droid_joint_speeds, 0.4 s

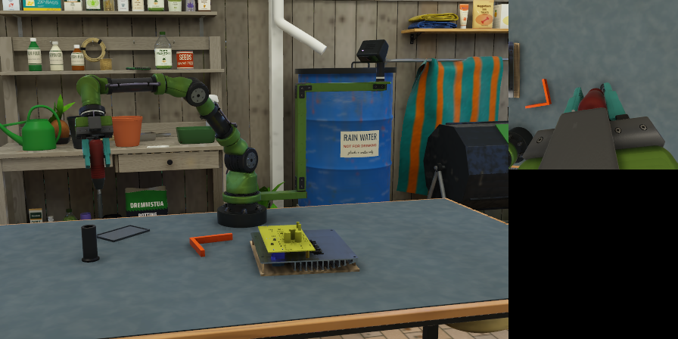R joints 48 37 -30 58 10 105 -116, 315 -441 274, 42 7 -91, 15 -99 -1, 40. Camera 1863 -316 510, -97 19 -17, 19 98 -1

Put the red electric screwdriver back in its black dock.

[0.26, 0.30, 0.10, -0.41, -0.03, 0.20, -0.23, 1.00]
